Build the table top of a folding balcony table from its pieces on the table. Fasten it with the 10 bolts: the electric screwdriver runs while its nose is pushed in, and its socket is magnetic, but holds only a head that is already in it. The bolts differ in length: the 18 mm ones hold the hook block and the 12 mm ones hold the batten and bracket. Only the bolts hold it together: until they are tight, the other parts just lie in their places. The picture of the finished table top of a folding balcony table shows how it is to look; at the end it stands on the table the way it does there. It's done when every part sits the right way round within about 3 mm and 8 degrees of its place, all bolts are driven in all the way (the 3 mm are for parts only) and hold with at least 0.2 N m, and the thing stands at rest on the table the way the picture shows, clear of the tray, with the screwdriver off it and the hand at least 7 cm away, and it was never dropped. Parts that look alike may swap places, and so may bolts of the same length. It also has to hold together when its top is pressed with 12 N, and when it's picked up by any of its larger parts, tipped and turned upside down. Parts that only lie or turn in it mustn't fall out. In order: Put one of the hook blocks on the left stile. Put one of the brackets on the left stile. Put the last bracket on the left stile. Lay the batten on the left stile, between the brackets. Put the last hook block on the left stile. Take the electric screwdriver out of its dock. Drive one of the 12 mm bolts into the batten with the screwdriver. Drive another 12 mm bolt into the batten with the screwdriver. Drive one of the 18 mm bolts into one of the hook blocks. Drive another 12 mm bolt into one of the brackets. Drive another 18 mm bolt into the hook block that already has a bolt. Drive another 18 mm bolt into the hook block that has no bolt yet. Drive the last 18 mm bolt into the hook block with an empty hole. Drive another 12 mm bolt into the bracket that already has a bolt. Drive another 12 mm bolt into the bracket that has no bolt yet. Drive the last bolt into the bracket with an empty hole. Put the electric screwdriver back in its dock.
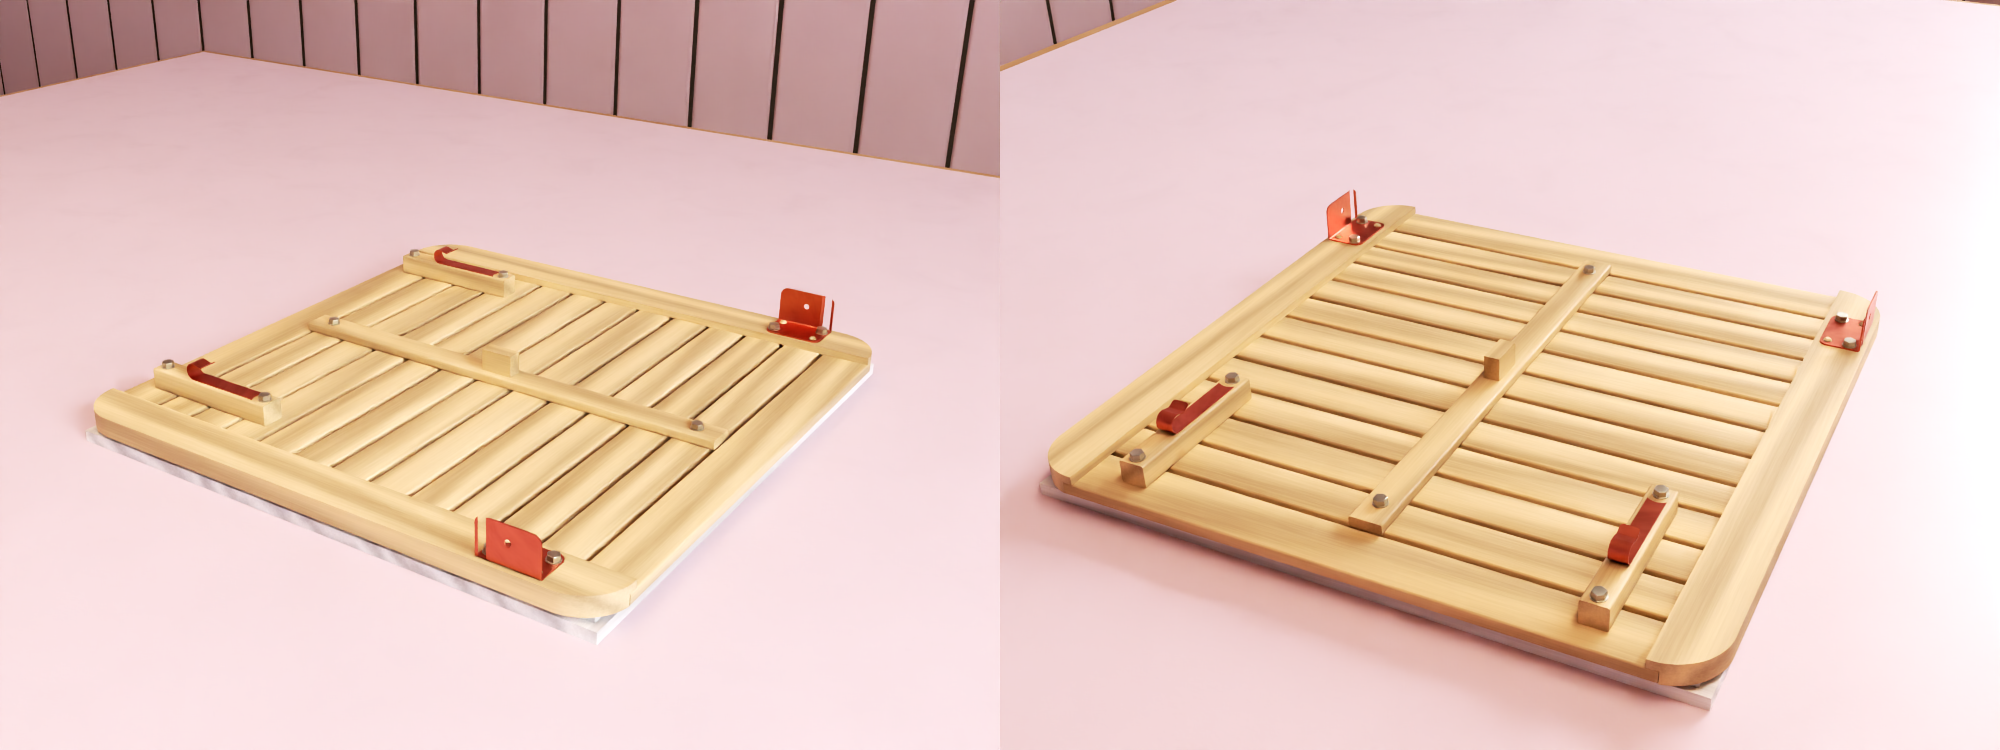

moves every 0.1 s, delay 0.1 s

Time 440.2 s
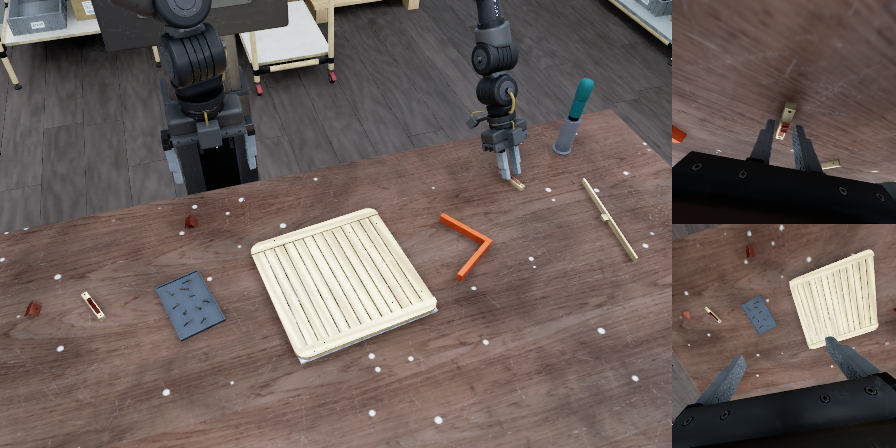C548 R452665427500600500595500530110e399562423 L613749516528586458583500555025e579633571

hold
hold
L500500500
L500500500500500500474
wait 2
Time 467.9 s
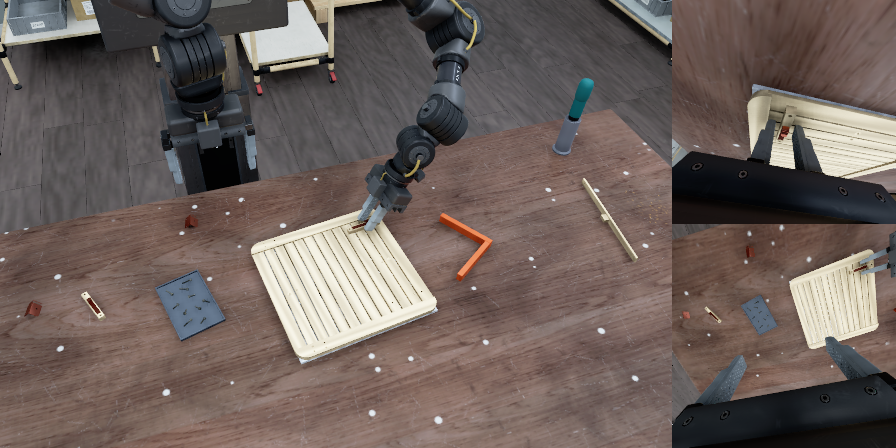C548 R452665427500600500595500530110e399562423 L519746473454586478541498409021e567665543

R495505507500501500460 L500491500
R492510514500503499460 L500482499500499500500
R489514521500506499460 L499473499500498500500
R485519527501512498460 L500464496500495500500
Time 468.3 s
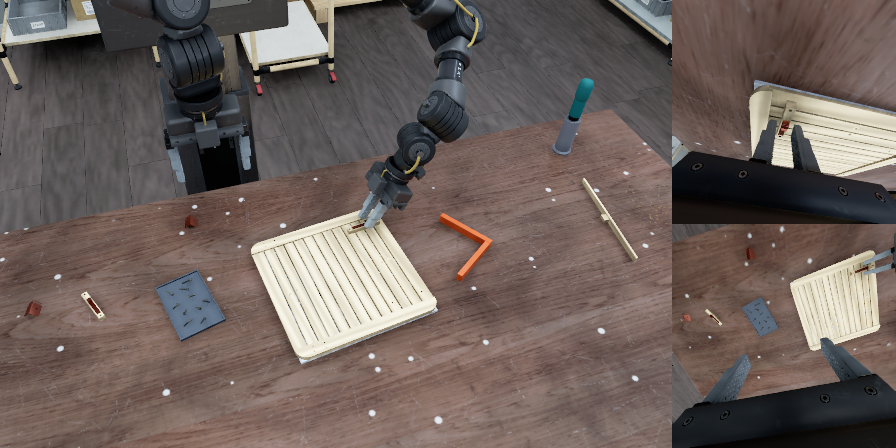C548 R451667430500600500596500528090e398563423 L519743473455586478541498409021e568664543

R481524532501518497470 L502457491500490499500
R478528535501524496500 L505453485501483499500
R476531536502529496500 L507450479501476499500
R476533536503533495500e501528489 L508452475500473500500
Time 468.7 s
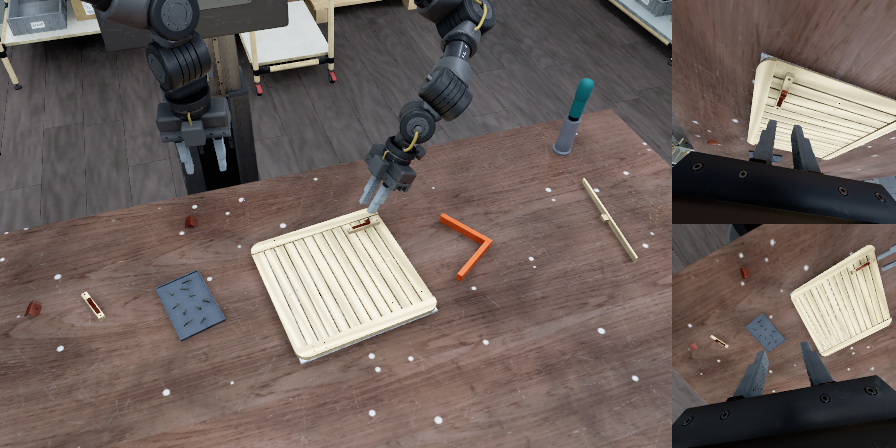C548 R444675441504600500600496507046e396569419 L520728470459587473553498415021e573658544

R478534534504535495500 L509457474499473500500
R479534533504535495500 L509465475499476501500
R480536533505535495500 L509471476499481501500
R480538532505535495500 L507478480499487501500
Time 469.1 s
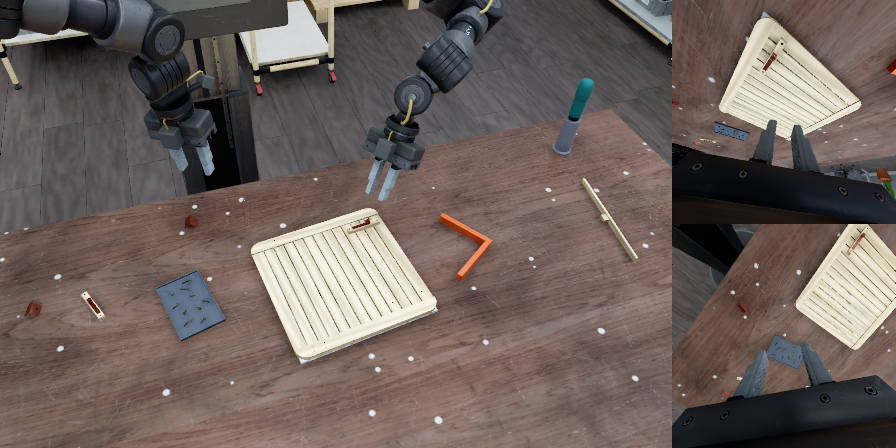C548 R435690456512599501590490458046e399586414 L524710459472587459580498441021e576653538

R481540530506535495500e510552496 L505484485500492501500
R481542529507534495500 L503490491e501498492
R481545528507533495500e494571498 L502495496500499500500
R481549526507532496500e473589499
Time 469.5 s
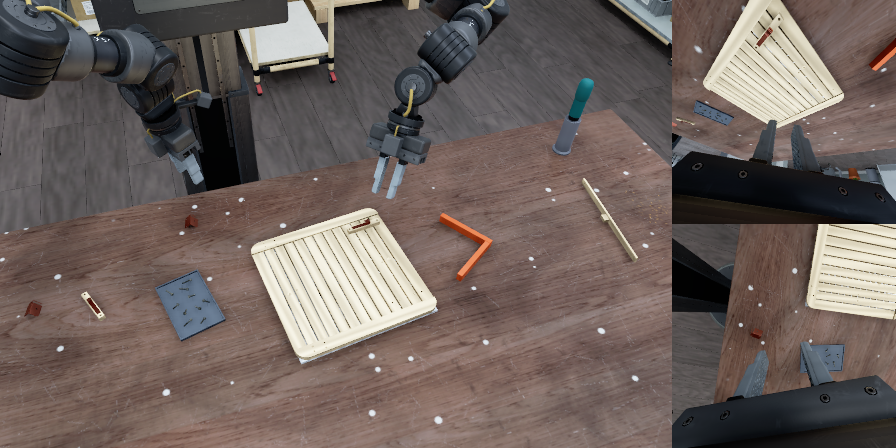C548 R427706468519598503561490421046e401609413 L526704454475586456586499449021e576652535

R483548522507529496500e452593503
R484552518507525497500e430595511
R486555515506521497500
R487552510504515498500
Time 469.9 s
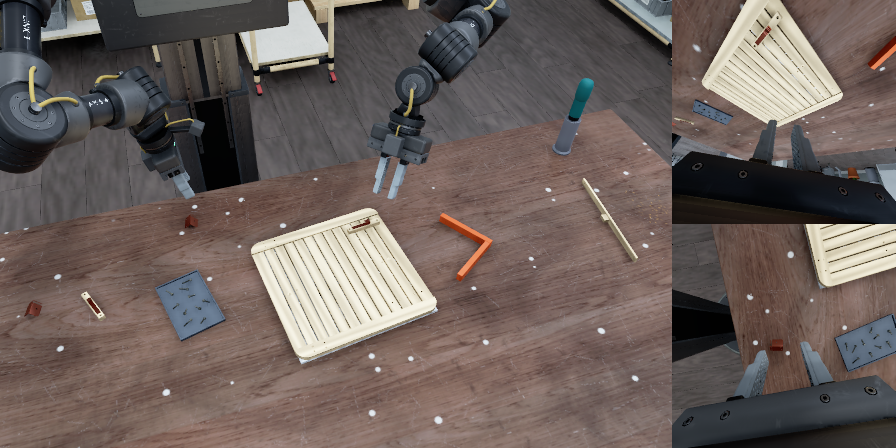C548 R422722475525597504531496405046e386636414 L526704454475586456586499449021e576652534

R490547505502510498500 L500500501
R494537501501505499500
R498528500
R500519500
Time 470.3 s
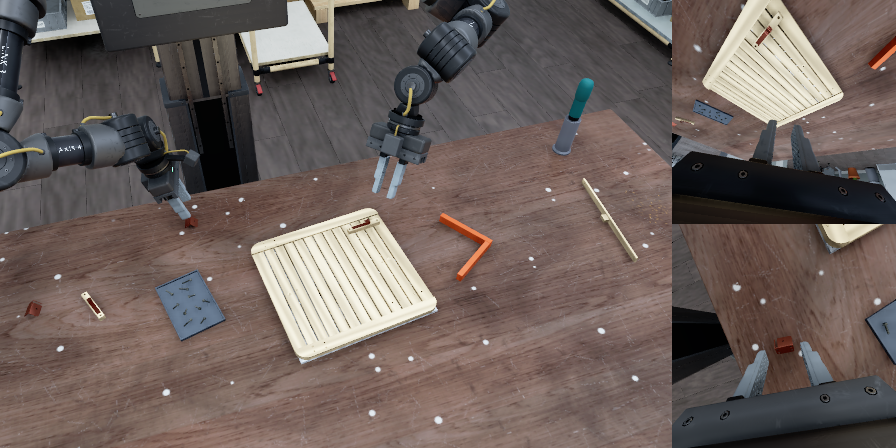C548 R418742478526596504515500401046e359658425 L526704454475586456586498449021e576652534

R501512500
R501506499
hold
hold
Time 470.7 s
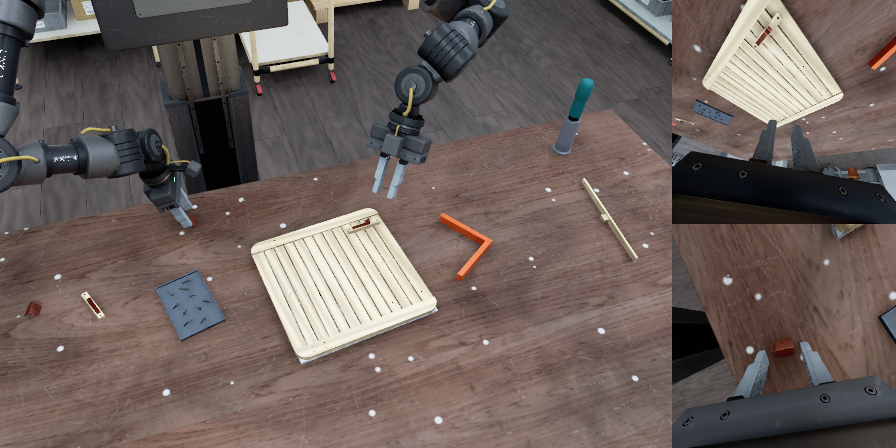C548 R418747478527596504515500401046e357661426 L526704454475586456586498449021e576652534

R500500500
hold
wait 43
R500503501
R501508502500501501500
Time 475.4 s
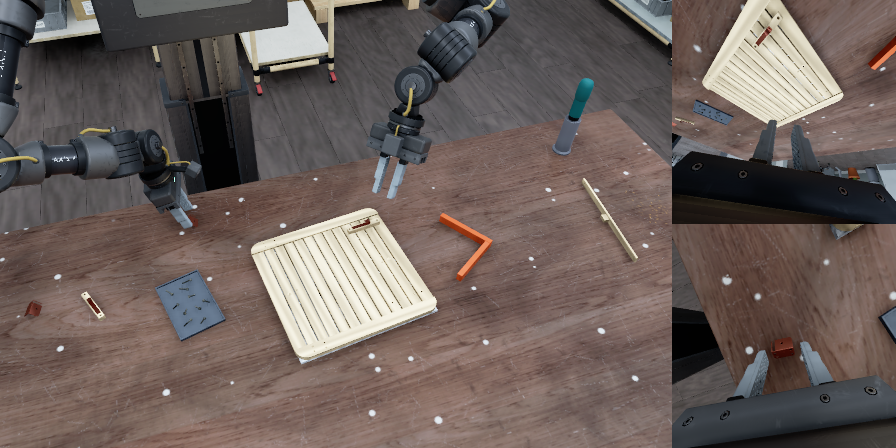C548 R418747478527596504515500401046e357661427 L526704454475586456586498449021e576652534

R500510502
R501509501
R500506500
R500504501
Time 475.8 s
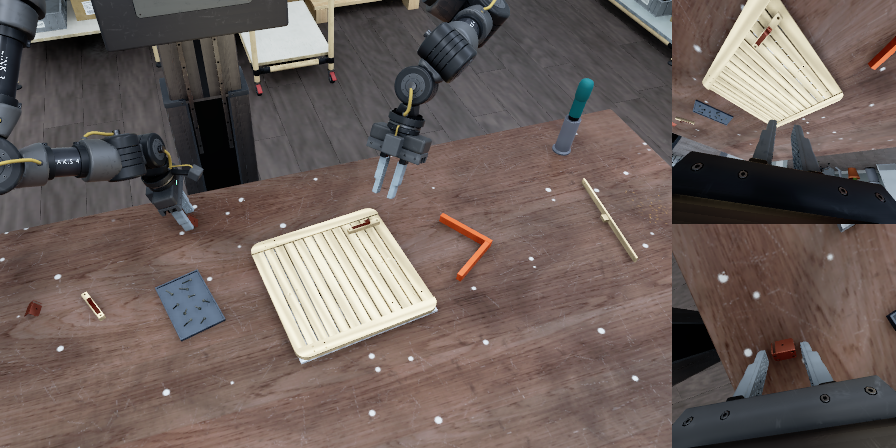C548 R418750478526596503514500401046e357662428 L526704454475586456586498449021e576652534

R500503501
R500502500
hold
hold
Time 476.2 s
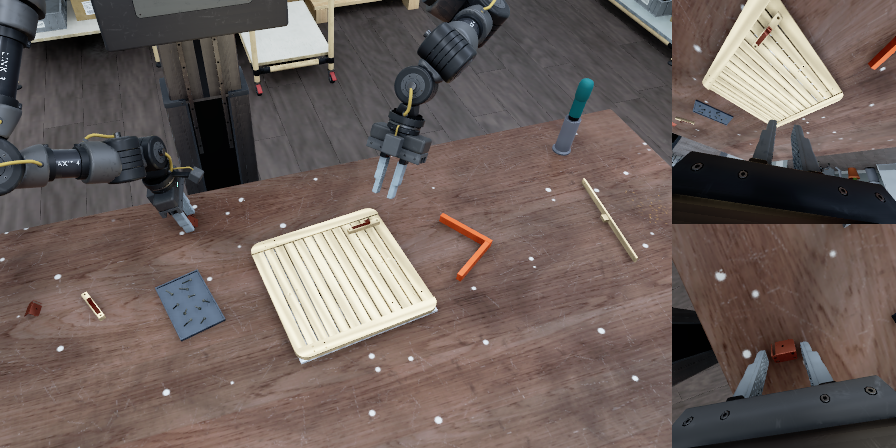C548 R418751479526596504514500401046e357663429 L526704454475586456586498449021e576652534

R500500500500500500460
R500500500500500500460
R500500500500500500460
R500500500500500500460
R500500500500500500490
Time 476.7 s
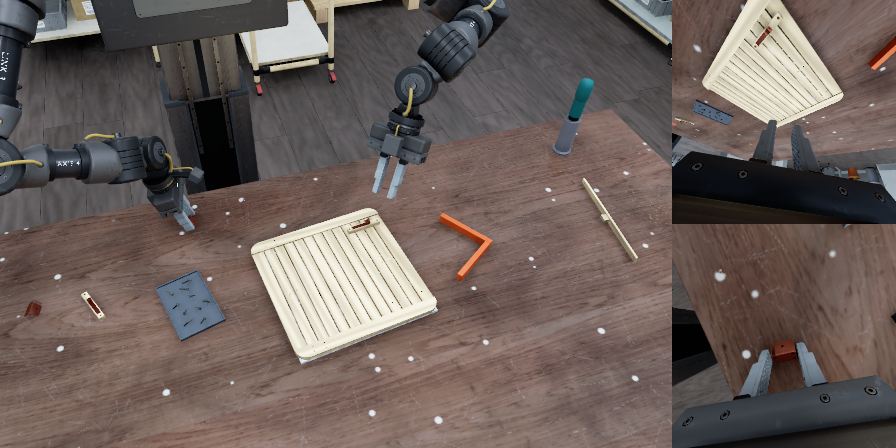C548 R418751478526596504514500401032e357663429 L526704454475586456586498449021e576652534

R500500500500500500490
R500500500500500500490
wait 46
L499500500500500500491
R500495500 L495500496
R500489500 L489501492499502501500
R499482497500500499500 L482502487498508502500
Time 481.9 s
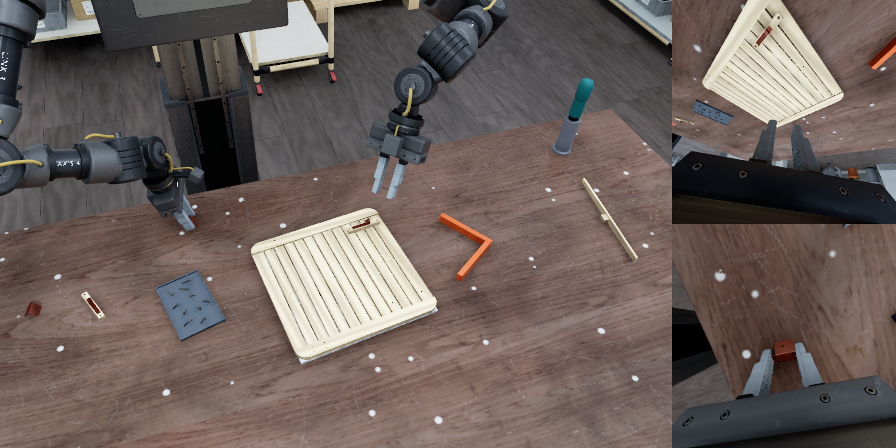C548 R418751479526596504514500401032e357663428 L525704453475586456586498449019e576652534

R498477494e501484488 L476503483497514503500
R498471487501502497500 L473504480495522504500
R501466481502504494500 L472505478492528506500
R506462474504507490500 L473505478489531507500
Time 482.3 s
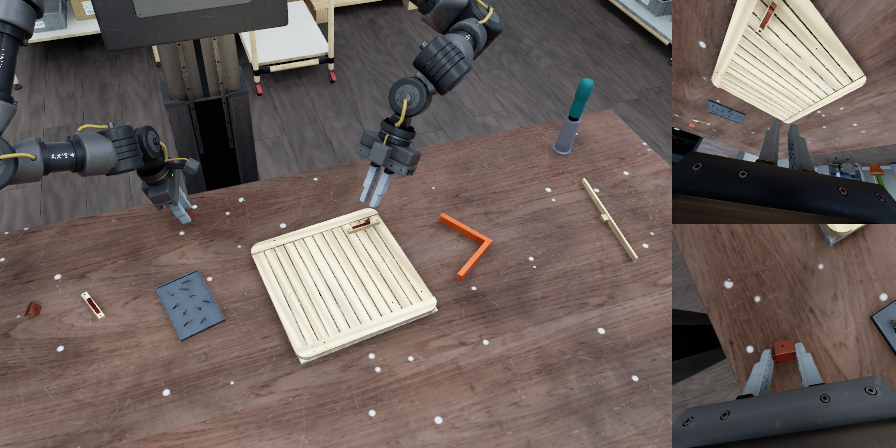C548 R418742476528596504514500401032e356657424 L517705447465583457576499435012e572657528

R512460469505509486500 L473505479487532508500
R518462463507510482500 L475504480485532509500
R521465459508511480500e448478509 L477503482483531510500
R525468455509512478500 L478502482481530511500
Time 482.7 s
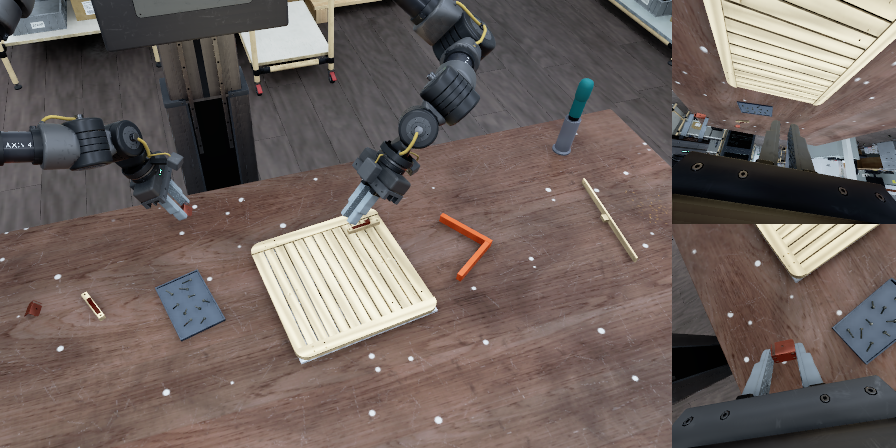C548 R422728465544590506503505400032e341647423 L507707439440572465543493410012e568661520

R528472454509512478500 L478502482480528511500
R529477455510511479500e480494507 L478503483478527512500
R530479455510510480500 L479503485477526513500
R531482456509508483500 L479502486476524514500
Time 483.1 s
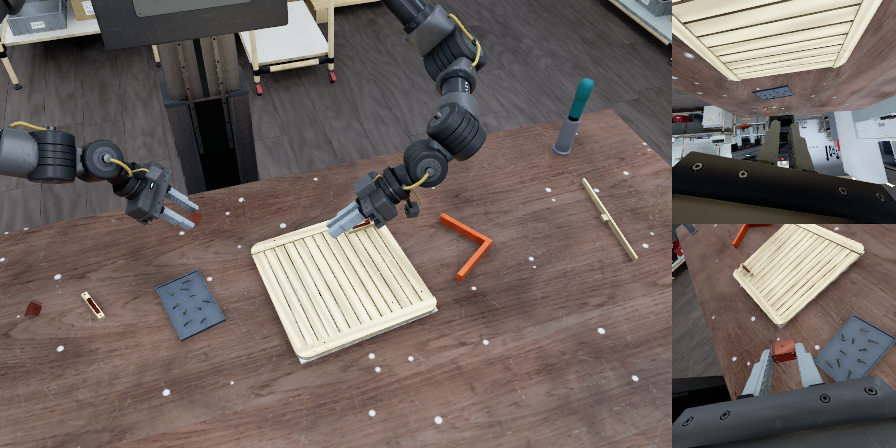C548 R433716446570571508490520403032e327642426 L497708432417551477506468405012e560663506

R531485459508506485500 L479501487475522514500
R529488464506504489500 L477500487474521516500
R524490470505503492500 L475500488474519517500
R519491478 L474499487474516517500
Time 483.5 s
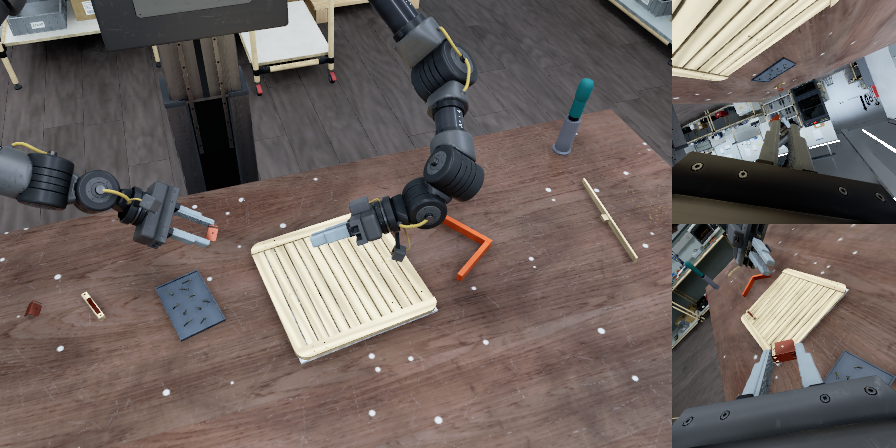C548 R443711432581558509488531406032e330643425 L490709428405531489490442419012e553660492

R514493484501501498500 L474499488474513517500
R510495490500501499500 L471497489474511517500
R506497494 L465497492475510518500
R504498498 L460497497480508515500
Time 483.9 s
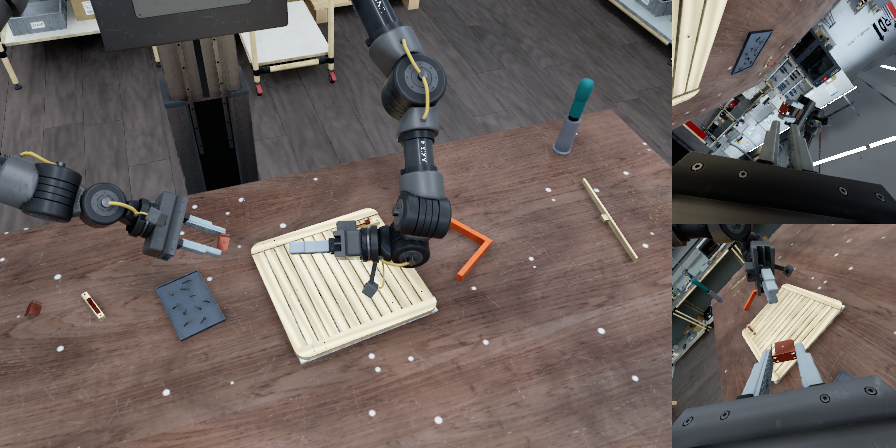C548 R450708425584554508487534407032e334643423 L478708422400504503495414450012e530655469

L457498501486506511500
L462498503493502506500
L470498504
R500500500 L481498503
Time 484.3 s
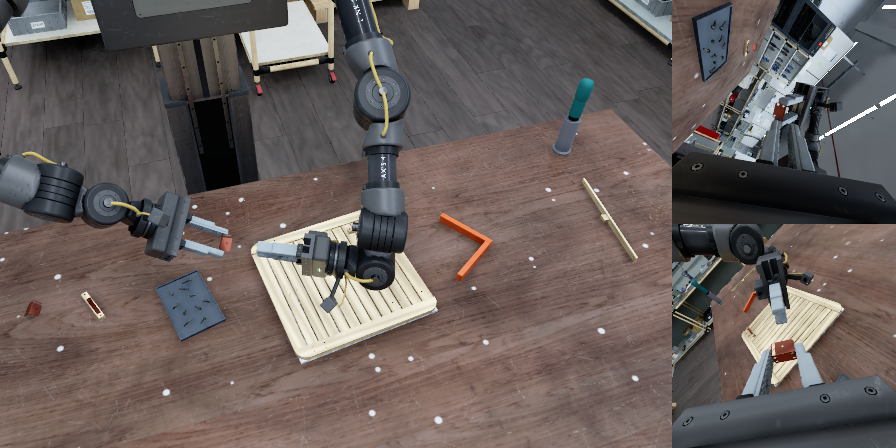C548 R450707424584554508487534407032e335643423 L464707422401492511503406465012e522658468

L488500502500500500500
L494500501
hold
R500500500
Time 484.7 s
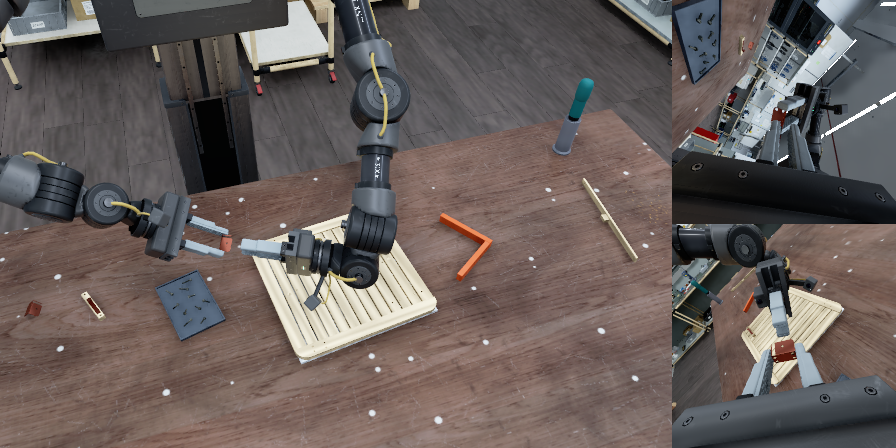C548 R450707424584554508487534407032e335643423 L459706423401492510504406466012e521659468

hold
hold
hold
hold
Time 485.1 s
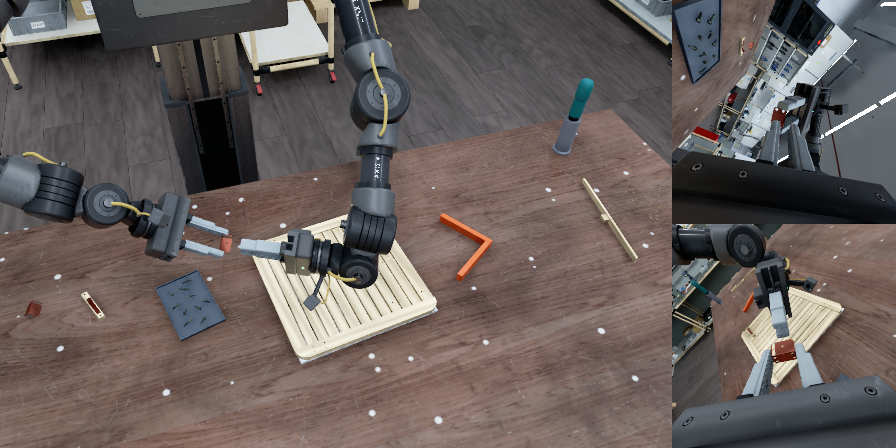C548 R450707424584554508487534407032e335643423 L459706423401492510504406465012e522659468

hold
hold
L500500500
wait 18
L498500500
L496499501500500501500
L493499501
L491499502
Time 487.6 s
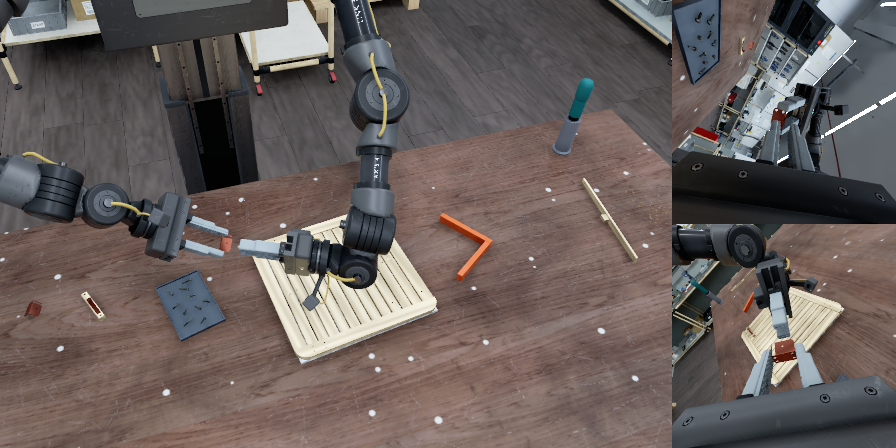C548 R450707424584554508487534407032e335643423 L458706423401491510504406465012e521659468

L489499502
L488499502
L489499501e496502500
L491499501500499500500
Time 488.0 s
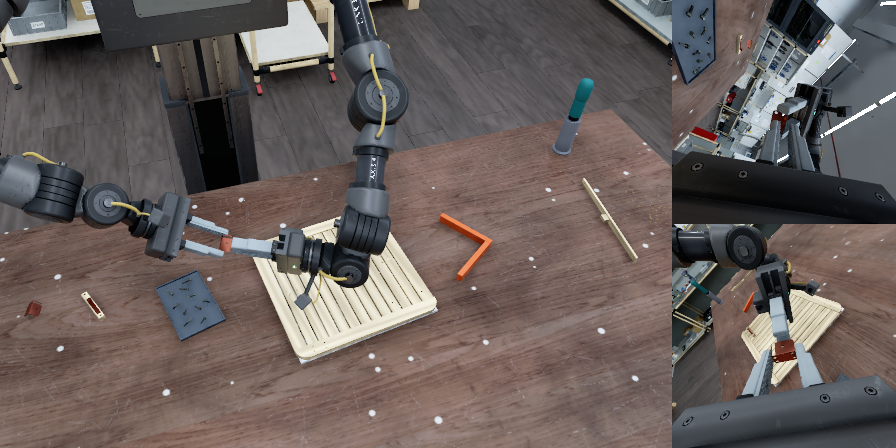C548 R450707424584554508487534407032e335643423 L454706423401491510505406465012e521660469

L494499501
L496499501
hold
hold
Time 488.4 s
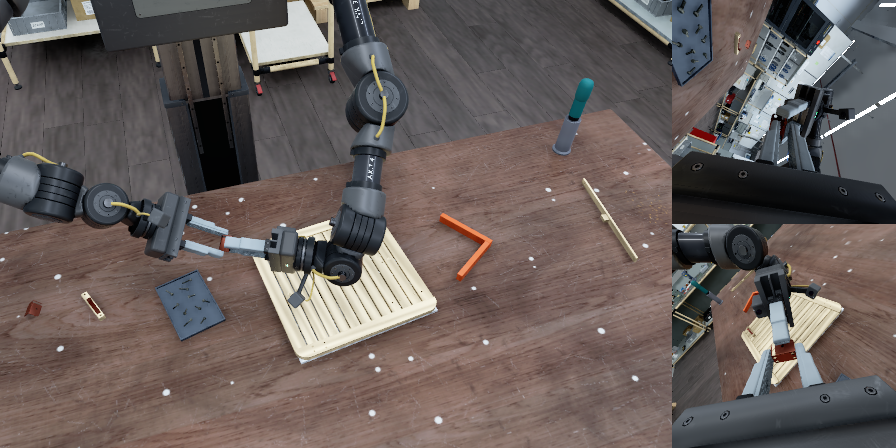C548 R450707424584554508487534407032e335643423 L451706423401491510505406465012e520661469

L499500500500500500487
hold
hold
hold
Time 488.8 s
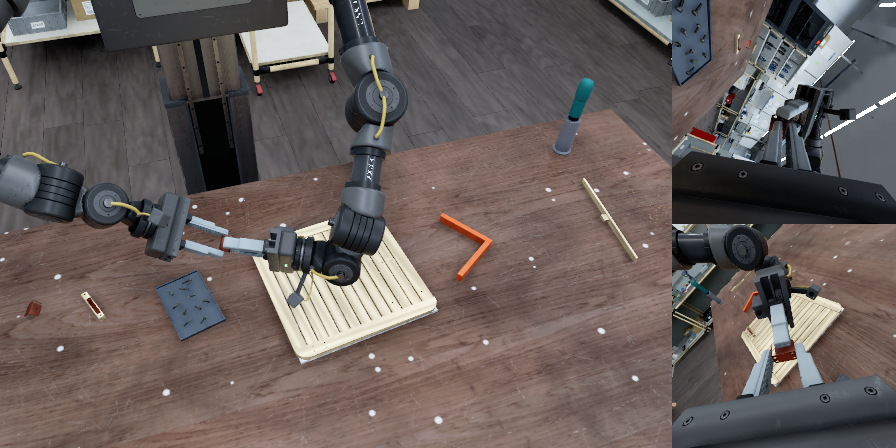C548 R450707424584554508487534407032e335643423 L451706423401491510505406465000e520661469

hold
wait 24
R500500500501500499500
hold
hold
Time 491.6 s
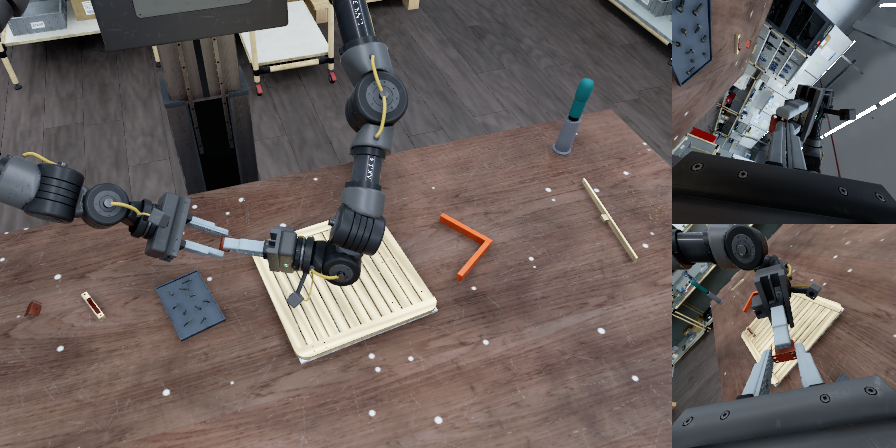C548 R450707424584554508487534407032e335643422 L451706423401491510505406465000e520661469

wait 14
R500499500500500500514
R500499500500500500512
hold
hold
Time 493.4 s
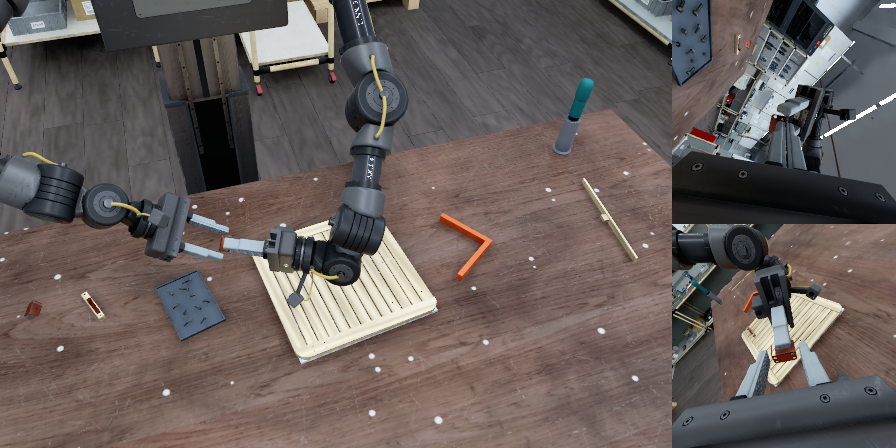C548 R450707424584554508487534407044e335643422 L451706423401491510505406465000e520661469

hold
R497498500 L504500500
R492495500 L510501500499500499500
R484490499e485487501 L515503502495500495500
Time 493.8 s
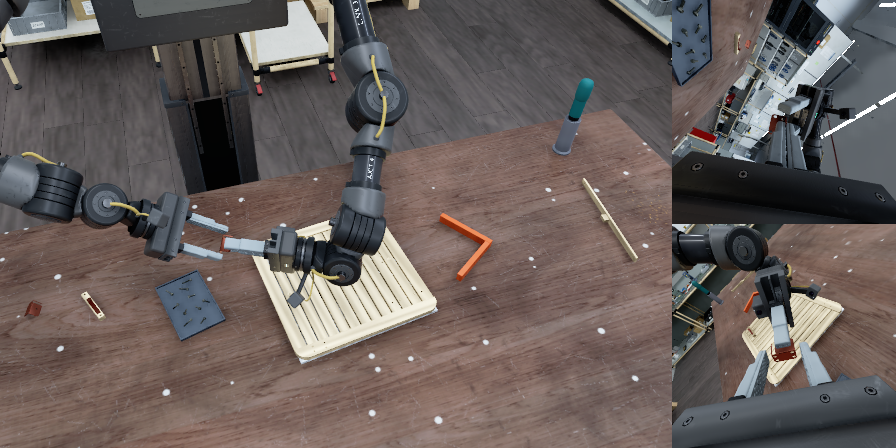C548 R449706424584554508487534407044e334642423 L452706423401491510505406466000e521661469

R476485498 L517505507490500490500
R469483497500500503500 L516508514484501485500
R465484497499500507500 L514511519479502480500
R462488496498500514500 L511512522476503477500
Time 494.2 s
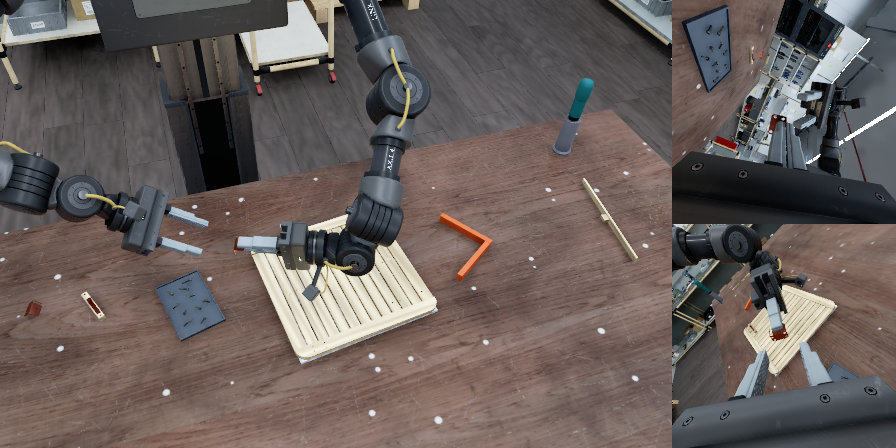C548 R440702423583556508486534407044e327637424 L457708427401507510491402480000e530659472

R459494495498499522500 L510512522475505475500
R457500494498499529500 L507512522475507475500e532491519
R457505492497500532500 L505512521476509475500
R457508492497500534500 L504514523477511474500
